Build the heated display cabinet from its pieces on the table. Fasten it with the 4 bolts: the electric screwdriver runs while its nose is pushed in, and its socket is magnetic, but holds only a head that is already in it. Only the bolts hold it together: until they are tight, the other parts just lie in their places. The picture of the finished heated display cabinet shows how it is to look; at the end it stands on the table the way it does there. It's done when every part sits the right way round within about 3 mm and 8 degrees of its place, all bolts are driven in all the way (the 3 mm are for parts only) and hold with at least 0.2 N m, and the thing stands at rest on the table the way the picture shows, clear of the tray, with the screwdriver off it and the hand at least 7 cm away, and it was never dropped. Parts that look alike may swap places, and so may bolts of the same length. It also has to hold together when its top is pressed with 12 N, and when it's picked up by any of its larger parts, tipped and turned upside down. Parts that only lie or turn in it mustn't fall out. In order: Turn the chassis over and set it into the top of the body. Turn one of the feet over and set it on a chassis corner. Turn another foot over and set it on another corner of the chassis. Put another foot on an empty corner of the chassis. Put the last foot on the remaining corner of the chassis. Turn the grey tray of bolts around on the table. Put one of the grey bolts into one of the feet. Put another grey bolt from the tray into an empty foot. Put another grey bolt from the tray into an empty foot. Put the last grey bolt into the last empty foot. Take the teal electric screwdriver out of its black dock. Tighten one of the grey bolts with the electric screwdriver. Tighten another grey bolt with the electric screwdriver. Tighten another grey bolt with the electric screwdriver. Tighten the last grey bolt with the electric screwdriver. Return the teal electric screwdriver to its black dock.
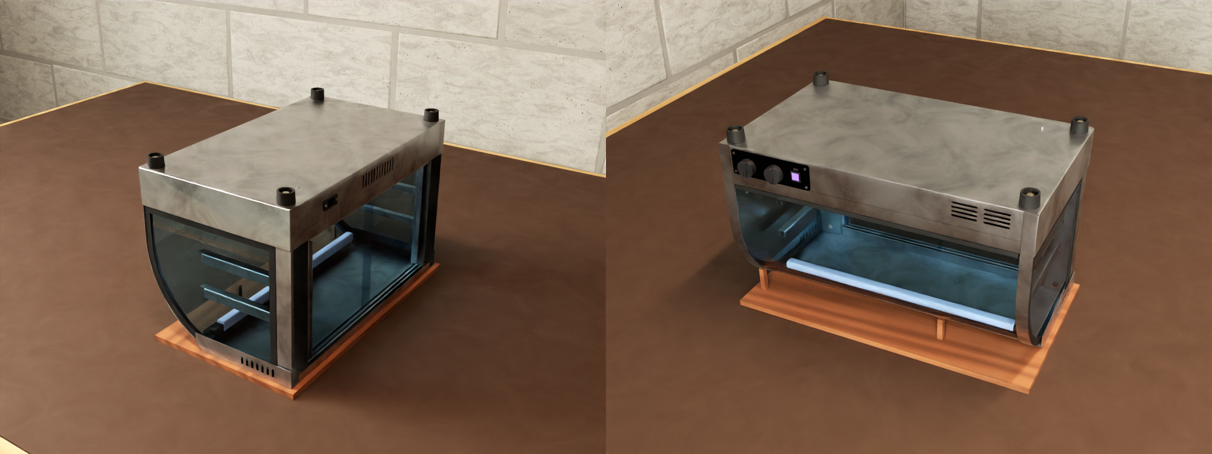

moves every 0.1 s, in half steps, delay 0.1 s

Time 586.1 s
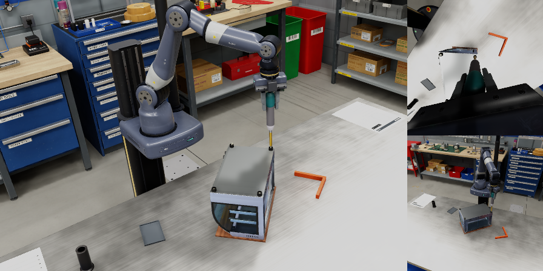C530 R547681600501600500600499509035e473597634

R496508499
R496508499500502500500
R498508501
hold
hold
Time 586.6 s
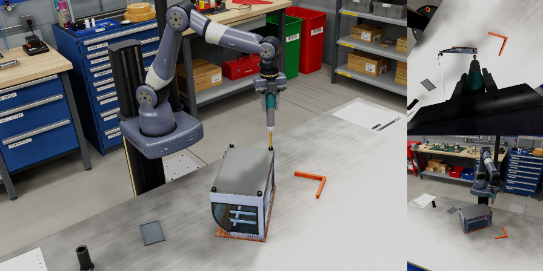C530 R547682600501600500600499508035e473597634

R496508501
hold
R496508501
R496508499
R499508498502502500500
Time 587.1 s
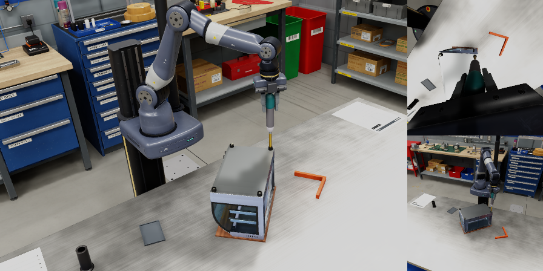C530 R547682600500600500600500508035e474597634

hold
R500508500
R498510500
R499508498
R497508495
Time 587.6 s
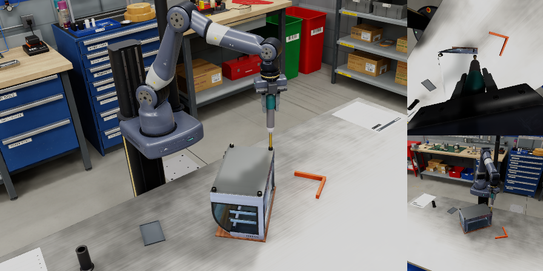C530 R547683600500600500600500508035e474598633

R498510493
R498510493
hold
hold
hold
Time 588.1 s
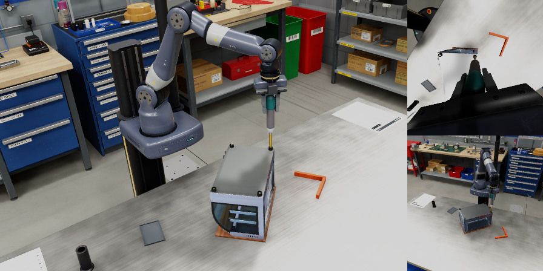C530 R547683599500600502600500508035e475598632

R500510498
R504510501496502499500
R503510505
R502510507
R499508506
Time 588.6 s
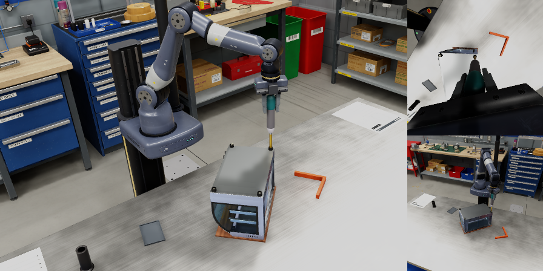C530 R548683599499600501600501507035e475599633

R497508505
R493510502
R494510500
R495510497
R497510495502502500500
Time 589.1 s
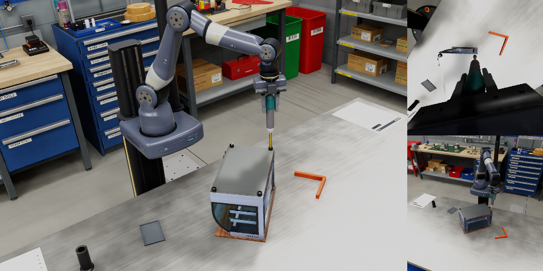C530 R547683600501600499600499507035e474598634

hold
R500508498
R500510498
R502510500
hold
